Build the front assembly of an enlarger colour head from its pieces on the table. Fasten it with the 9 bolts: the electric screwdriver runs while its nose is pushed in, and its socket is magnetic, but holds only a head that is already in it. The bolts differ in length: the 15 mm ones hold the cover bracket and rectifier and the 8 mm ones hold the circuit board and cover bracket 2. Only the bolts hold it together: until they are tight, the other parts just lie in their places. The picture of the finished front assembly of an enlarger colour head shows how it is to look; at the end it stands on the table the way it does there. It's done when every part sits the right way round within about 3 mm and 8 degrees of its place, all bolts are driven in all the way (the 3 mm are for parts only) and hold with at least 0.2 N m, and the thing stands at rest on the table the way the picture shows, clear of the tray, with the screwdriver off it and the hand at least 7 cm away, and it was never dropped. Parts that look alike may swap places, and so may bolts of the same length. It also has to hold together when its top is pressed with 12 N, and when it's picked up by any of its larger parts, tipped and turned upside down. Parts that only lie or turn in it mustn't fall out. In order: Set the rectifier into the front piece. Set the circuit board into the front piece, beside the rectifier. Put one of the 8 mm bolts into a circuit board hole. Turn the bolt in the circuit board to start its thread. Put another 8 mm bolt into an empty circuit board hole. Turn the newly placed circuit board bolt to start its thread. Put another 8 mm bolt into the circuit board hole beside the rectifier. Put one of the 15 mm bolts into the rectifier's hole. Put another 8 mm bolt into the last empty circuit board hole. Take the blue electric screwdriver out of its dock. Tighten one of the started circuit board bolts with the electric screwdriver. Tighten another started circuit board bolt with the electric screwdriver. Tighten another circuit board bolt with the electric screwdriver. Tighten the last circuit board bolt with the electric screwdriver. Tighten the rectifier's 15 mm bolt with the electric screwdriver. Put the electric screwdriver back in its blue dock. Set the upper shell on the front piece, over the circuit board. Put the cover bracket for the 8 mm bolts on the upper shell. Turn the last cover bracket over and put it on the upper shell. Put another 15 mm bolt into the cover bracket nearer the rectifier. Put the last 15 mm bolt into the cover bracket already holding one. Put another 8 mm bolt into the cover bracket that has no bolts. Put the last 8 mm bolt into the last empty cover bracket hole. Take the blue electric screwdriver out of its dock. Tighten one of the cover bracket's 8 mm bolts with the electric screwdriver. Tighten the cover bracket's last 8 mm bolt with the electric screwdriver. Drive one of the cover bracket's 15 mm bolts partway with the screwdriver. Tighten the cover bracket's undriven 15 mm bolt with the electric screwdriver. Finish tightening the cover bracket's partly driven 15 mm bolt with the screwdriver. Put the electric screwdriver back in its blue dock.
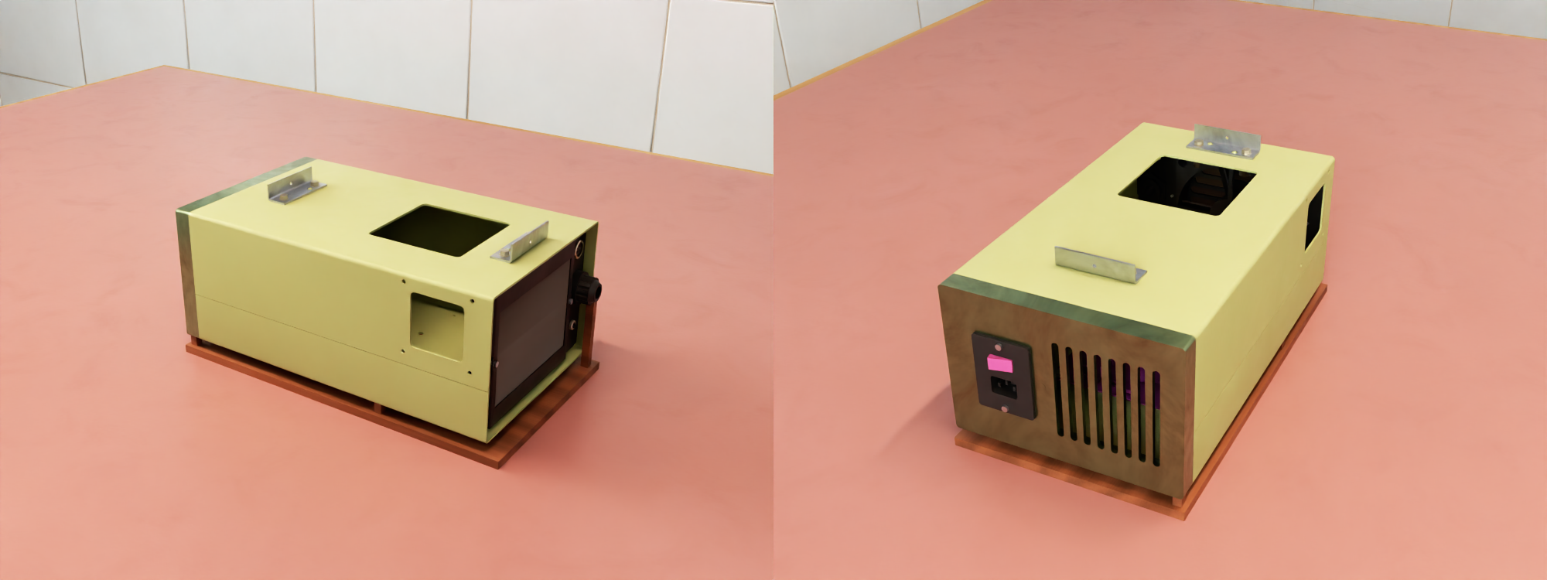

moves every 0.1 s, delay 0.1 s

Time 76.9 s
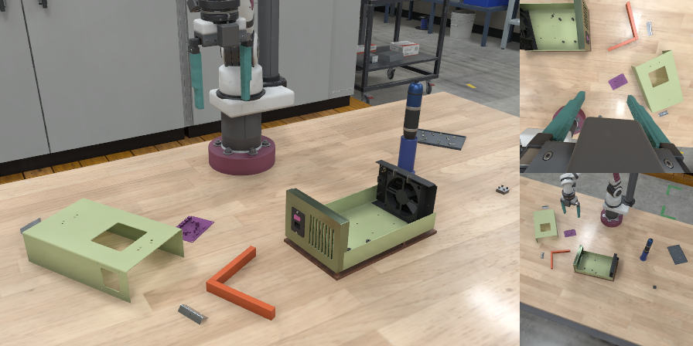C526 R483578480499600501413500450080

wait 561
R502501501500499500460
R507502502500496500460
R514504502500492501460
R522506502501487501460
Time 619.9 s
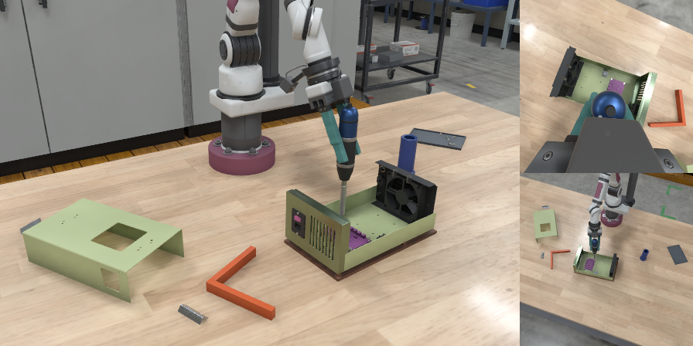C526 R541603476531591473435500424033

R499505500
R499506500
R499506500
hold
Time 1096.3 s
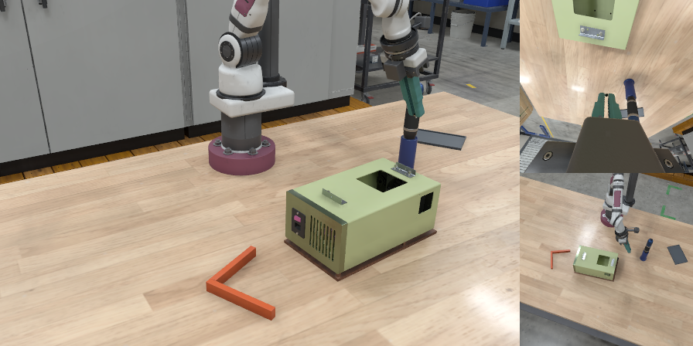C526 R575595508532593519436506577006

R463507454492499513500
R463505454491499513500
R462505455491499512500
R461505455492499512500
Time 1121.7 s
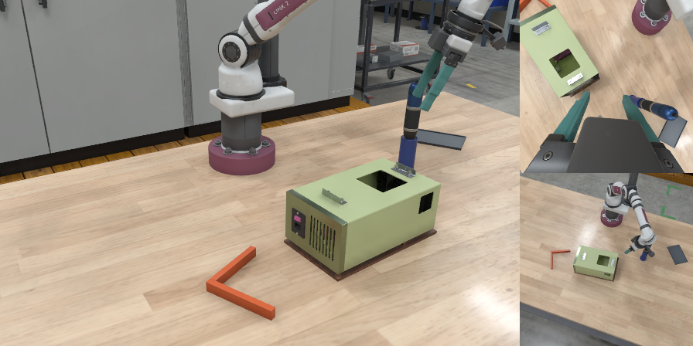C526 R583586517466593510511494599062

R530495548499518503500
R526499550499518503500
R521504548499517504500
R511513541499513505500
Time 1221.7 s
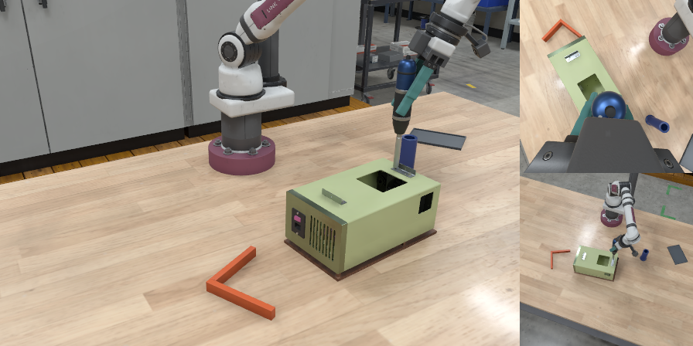C526 R564585493460591501501499600033

hold
hold
hold
hold
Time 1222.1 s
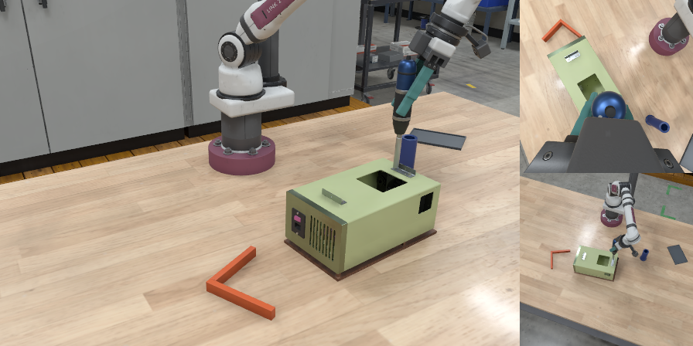C526 R564585493459591501501499600033

hold
hold
hold
hold
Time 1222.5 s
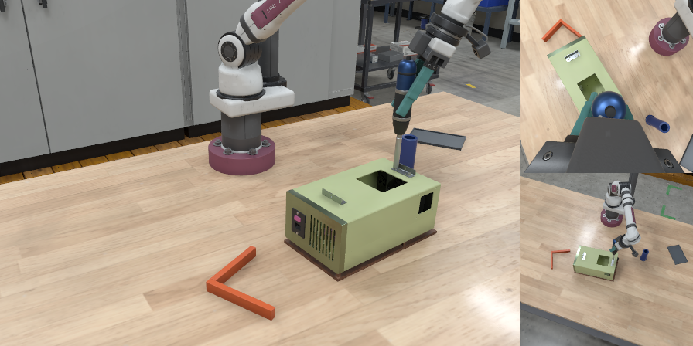C526 R564585493459591501501499600033

hold
hold
hold
R499501500
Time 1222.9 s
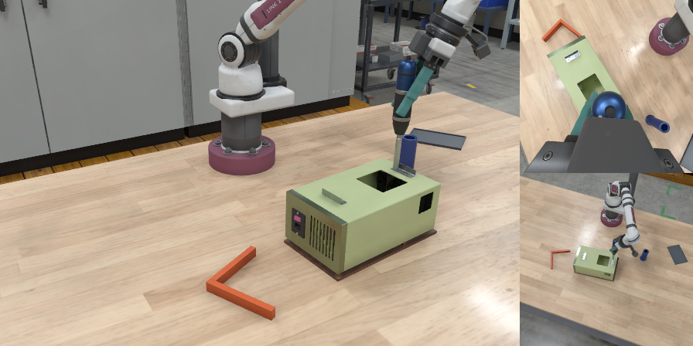C526 R564585493459591501501499600033

hold
hold
R500502501
hold
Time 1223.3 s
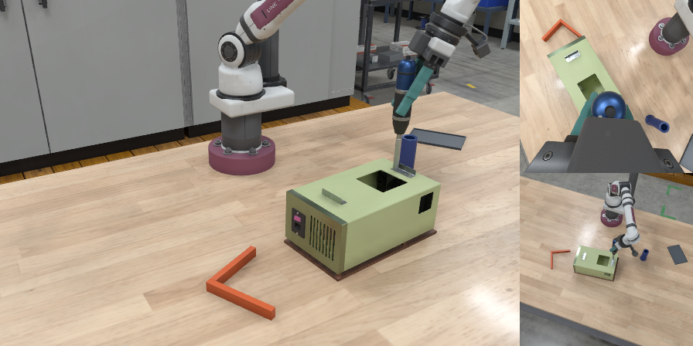C526 R564585493460591501501499600033

hold
hold
hold
hold
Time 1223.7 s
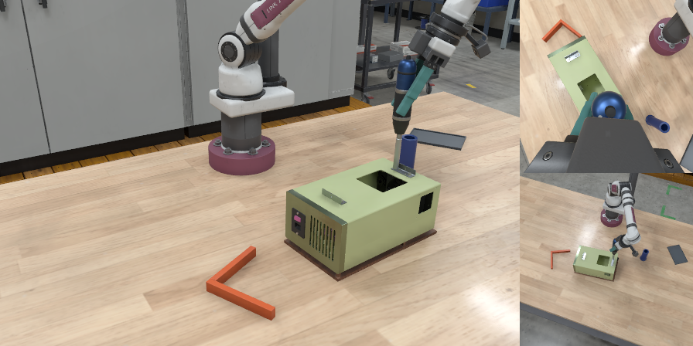C526 R564585493459591501501500600033

hold
hold
hold
hold
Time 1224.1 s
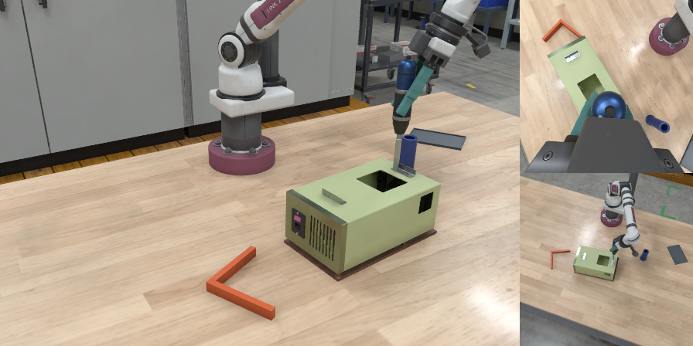C526 R564585493459591501501500600033

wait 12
R500503500
hold
R499502500
hold
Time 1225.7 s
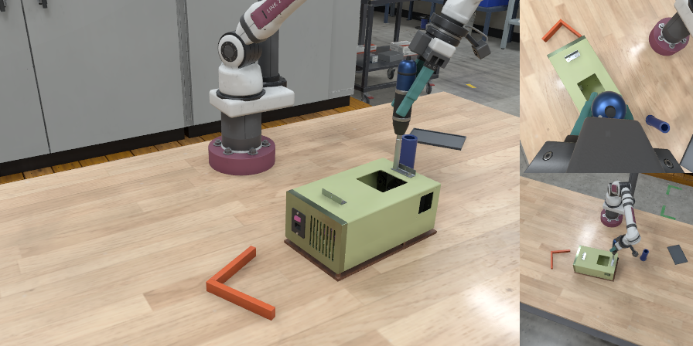C526 R564585493459591501501500600033

hold
hold
hold
hold
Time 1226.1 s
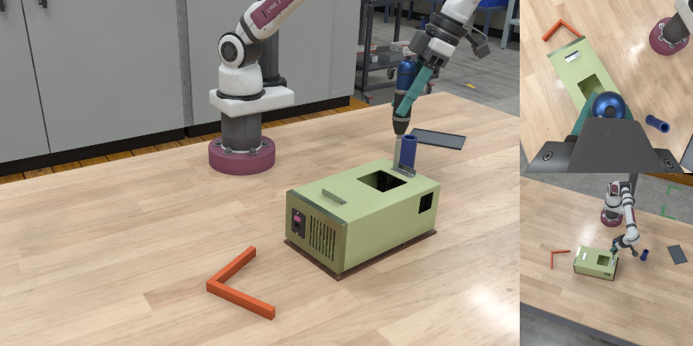C526 R564585493460591500500499600034

hold
hold
hold
hold
